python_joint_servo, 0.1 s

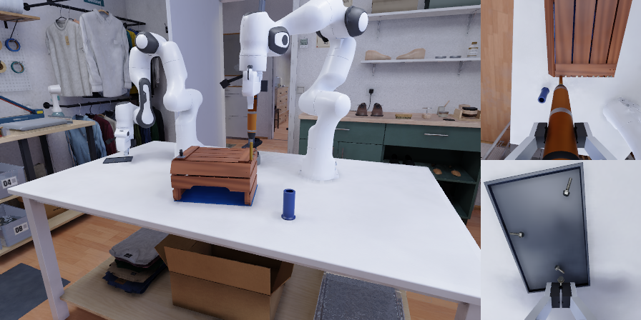R joints -95 16 12 160 -53 3 -148, 178 -689 38, 3 -5 -100, -89 -46 0, 2. L joints 37 -23 -11 137 -3 63 -48, 451 174 364, 2 -3 -100, -97 -23 -1, 31. Camera 1372 522 468, -88 -37 -29, -39 92 -1
right.servo_j([-1.660, 0.278, 0.212, 2.789, -0.924, 0.047, -2.581])
right.gripper.move(0.002)
left.servo_j([0.644, -0.394, -0.190, 2.398, -0.057, 1.103, -0.845])
left.gripper.move(0.031)

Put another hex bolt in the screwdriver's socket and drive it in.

right.servo_j([-1.321, 0.265, -0.062, 2.772, -1.106, -0.035, -2.166])
right.gripper.move(0.003)
left.servo_j([0.644, -0.388, -0.189, 2.406, -0.060, 1.093, -0.842])
left.gripper.move(0.000)
